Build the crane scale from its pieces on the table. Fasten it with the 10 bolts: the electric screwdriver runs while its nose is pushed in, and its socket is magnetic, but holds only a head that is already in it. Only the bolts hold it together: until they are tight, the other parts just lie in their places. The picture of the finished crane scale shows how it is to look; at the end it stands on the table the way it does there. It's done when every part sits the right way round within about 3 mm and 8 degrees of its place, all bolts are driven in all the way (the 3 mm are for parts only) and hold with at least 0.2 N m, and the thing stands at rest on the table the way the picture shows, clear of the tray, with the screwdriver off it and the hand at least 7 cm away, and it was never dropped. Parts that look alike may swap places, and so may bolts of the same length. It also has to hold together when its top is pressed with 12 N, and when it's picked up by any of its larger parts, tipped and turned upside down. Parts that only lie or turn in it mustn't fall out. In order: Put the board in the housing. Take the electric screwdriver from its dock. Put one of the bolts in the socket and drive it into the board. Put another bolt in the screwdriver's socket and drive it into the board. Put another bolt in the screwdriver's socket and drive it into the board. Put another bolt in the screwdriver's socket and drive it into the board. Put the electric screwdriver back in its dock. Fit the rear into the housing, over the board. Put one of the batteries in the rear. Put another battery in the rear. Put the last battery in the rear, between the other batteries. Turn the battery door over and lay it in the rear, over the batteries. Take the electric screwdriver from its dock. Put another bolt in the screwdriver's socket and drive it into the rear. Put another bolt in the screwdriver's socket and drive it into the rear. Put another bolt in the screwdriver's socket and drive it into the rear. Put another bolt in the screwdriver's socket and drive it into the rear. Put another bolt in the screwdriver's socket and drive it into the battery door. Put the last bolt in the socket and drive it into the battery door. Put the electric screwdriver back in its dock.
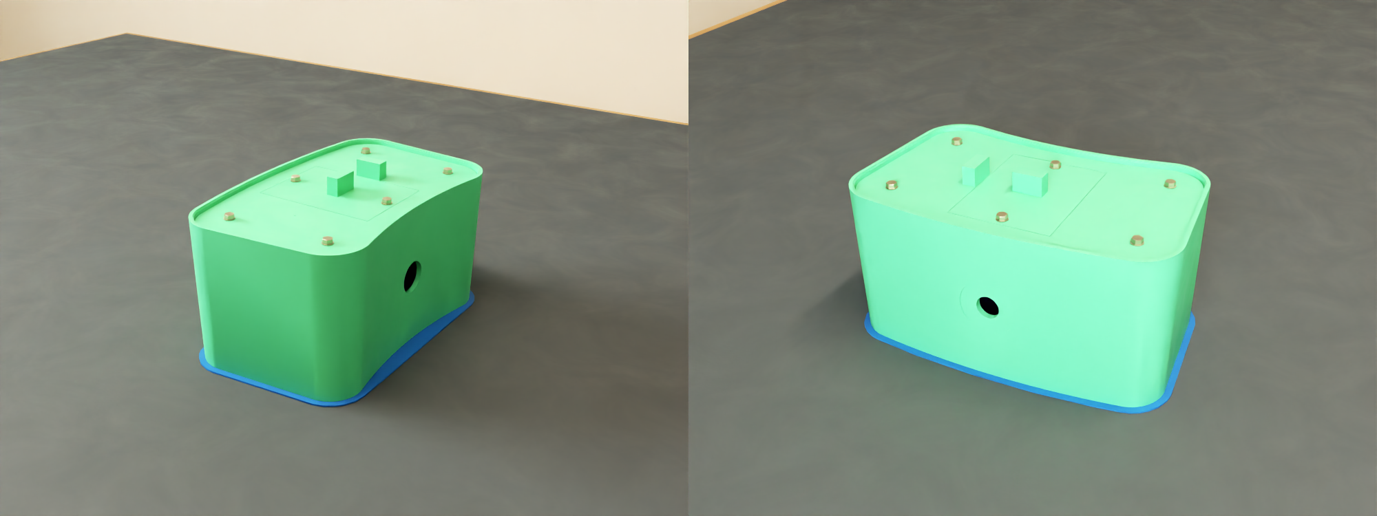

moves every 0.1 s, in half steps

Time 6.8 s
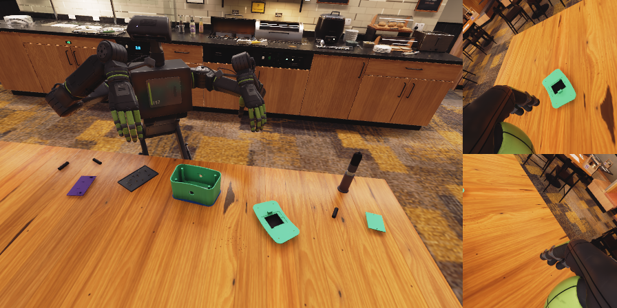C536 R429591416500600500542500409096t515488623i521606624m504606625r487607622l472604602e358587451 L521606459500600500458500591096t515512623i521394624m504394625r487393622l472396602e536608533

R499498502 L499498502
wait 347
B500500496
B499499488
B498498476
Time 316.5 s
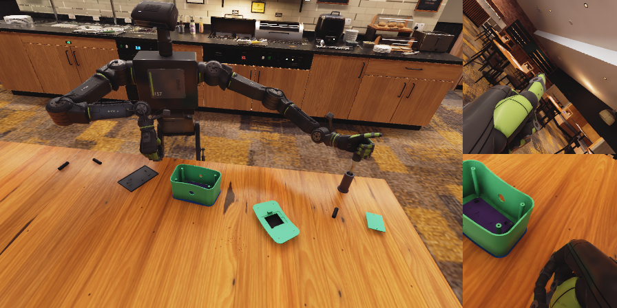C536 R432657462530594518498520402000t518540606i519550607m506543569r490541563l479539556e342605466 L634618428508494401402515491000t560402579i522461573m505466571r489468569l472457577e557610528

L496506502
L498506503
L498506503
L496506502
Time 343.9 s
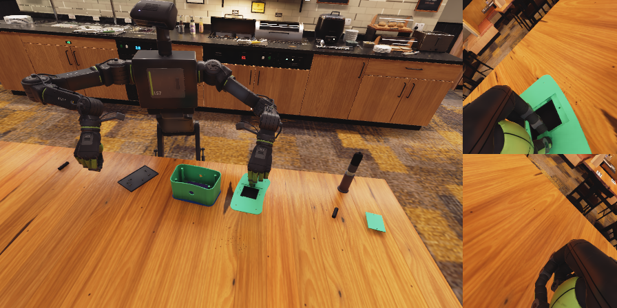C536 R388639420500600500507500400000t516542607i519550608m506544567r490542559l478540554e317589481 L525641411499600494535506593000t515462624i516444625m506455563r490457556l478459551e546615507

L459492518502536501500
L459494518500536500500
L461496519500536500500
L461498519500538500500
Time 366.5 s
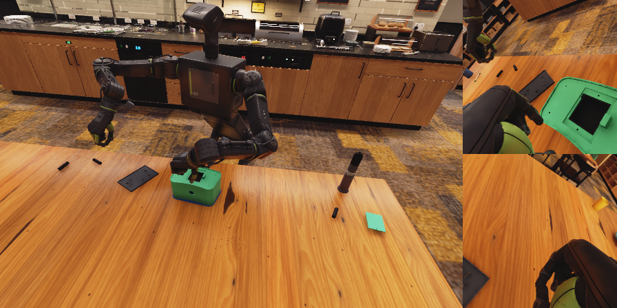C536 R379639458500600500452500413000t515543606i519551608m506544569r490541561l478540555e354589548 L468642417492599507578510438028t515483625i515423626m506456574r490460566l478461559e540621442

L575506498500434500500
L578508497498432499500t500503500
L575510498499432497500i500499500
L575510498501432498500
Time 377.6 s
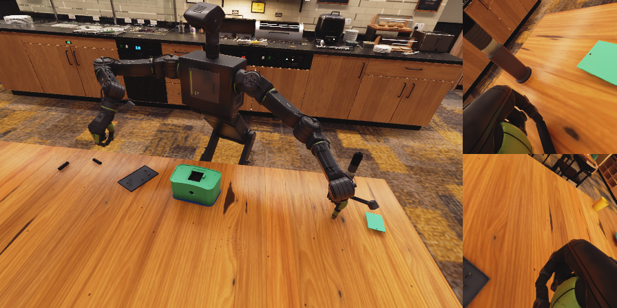C536 R380639458500600500452500413000t515543606i519551608m506544569r490541561l478540555e354589548 L612674407501600501443501418031t515485624i515424625m506455563r490457556l478458551e583613460

L486438504500530500500
L468436511500534500500
L451438513500536500500
L439444513500536500500
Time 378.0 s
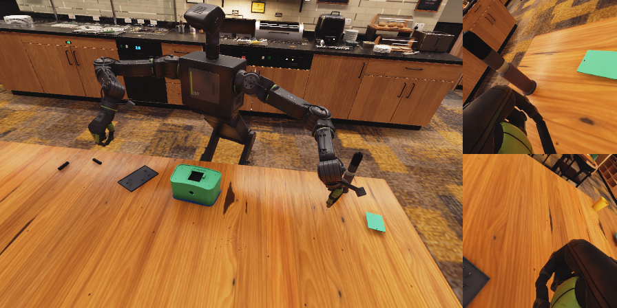C536 R380638459500600500452500413000t515543606i519551608m506544569r490541561l478540555e354589548 L606661409502600500425501434031t515485624i515424625m506455563r490457556l478458551e592604467

L432448513502536501500
L429450514502536501500e514454511
L441460514500530500500
L463472511500520500500e505472503
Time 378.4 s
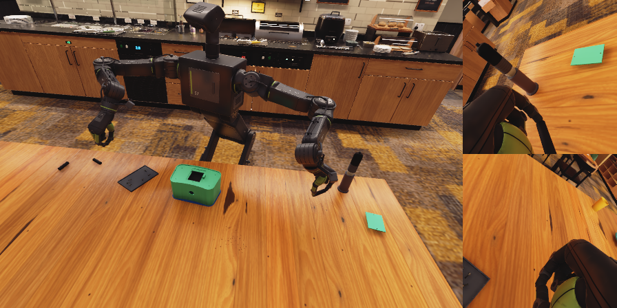C536 R379639458500600500452500413000t515543606i519551608m506544569r490541561l478540555e354589548 L592651411502600500410502456031t515485624i515424625m506455563r490457556l478458551e596595470

L475482506502514501500
L479482504499510502500e502484501
Re500506500 L478486506499510502500
L478482506499512502500e502484501
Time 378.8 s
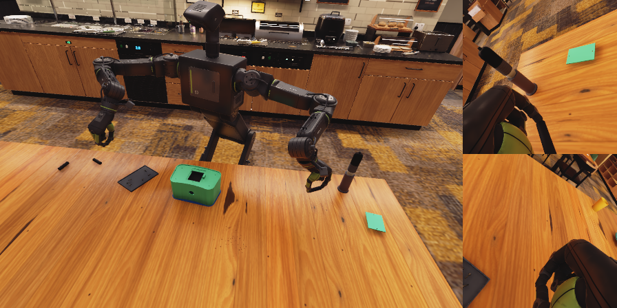C536 R380639458500600501452500413000t515543606i519551608m506544569r490541561l478540555e354588548 L586647412502600500406502466031t515485624i515424625m506455563r490457556l478458551e596592470

Re500504500 L476484509500512500500t500489499
L472482509500514500500e501482498
Re500506500 L466488510502516501500
L465482507500516500500e499482497
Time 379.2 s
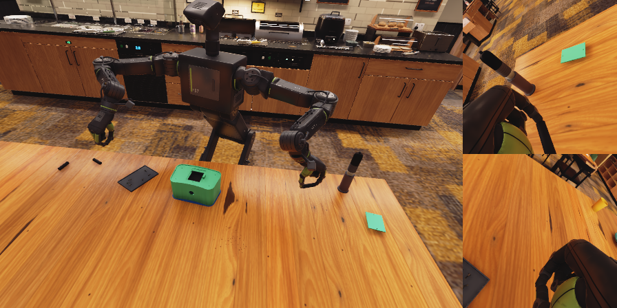C536 R379639458500600500452500413000t515543606i519551608m506544569r490541561l478540555e354588548 L579644414502600501403502477031t515485624i515424625m506455563r490457556l478458551e596590470

Re500506500 L463490511500520500500
L452486511498526499500e499486495
Re500508500 L438492514500534500500t501489499
L432492513500536500500e492488486
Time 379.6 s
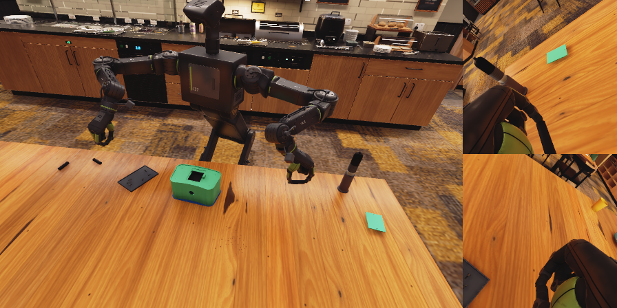C536 R379638458500600500452500413000t515543606i519551608m506544569r490541561l478540555e354588548 L570642415502600499400502495030t515485624i515424625m506455563r490457556l478458551e596588469

Re498506499 L430502517500536500500e488488481
L432496513497536501500e486484480
L430500517500538500500e484494476
L431496515500536500500e480490474
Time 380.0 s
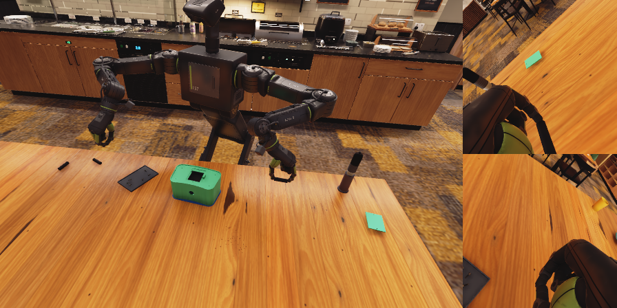C536 R379639458500600500452500413000t515543606i519551608m506544569r490541561l478540555e354588548 L553643419503600499404503526030t515485624i515424625m506455563r490457556l478458551e592586465

Re498506499 L432496513500536500500e477490472
L430496512500536500500
L432494513500538500500e472490472
Re498498499 L433496516500538500500
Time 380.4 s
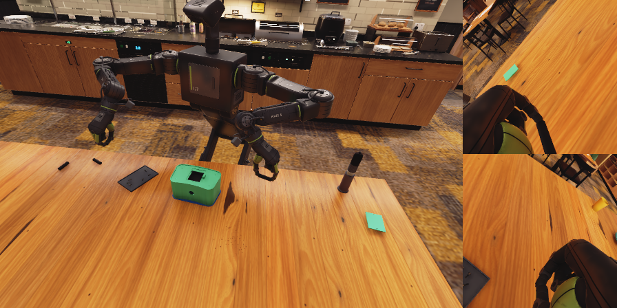C536 R379638458500600500452500413000t515543606i519551608m506544569r490541561l478540555e354588548 L537642421502600498415503552030t515485624i515424625m506455563r490457556l478458551e587584458

L433500516500536500500e468488472
Re498506499 L433498519500536500500
L433494516499536502500e465478472
Re498508499 L434500517500536500500
